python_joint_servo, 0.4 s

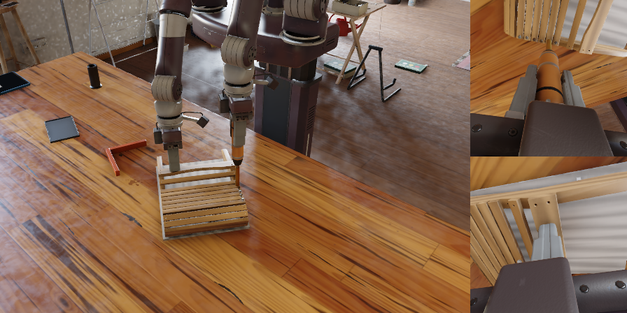R joints -32 56 40 50 6 26 63, 476 83 93, 9 12 -99, -60 -79 -15, 0. L joints 10 24 30 104 1 21 -47, 400 246 225, 0 -1 -100, -59 -80 1, 30. Torso joints 819. Base. Camera 1099 860 825, -61 -54 -58, -67 75 0
right.servo_j([-0.554, 0.979, 0.700, 0.870, 0.112, 0.461, 1.097])
right.gripper.move(0.000)
left.servo_j([0.170, 0.426, 0.532, 1.818, 0.014, 0.369, -0.819])
left.gripper.move(0.030)
torso.move(0.819)
base.move(0.000, 0.000, 0.000)

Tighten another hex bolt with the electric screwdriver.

right.servo_j([-0.554, 0.987, 0.699, 0.866, 0.110, 0.460, 1.098])
left.servo_j([0.170, 0.432, 0.536, 1.815, 0.015, 0.359, -0.821])
left.gripper.move(0.019)
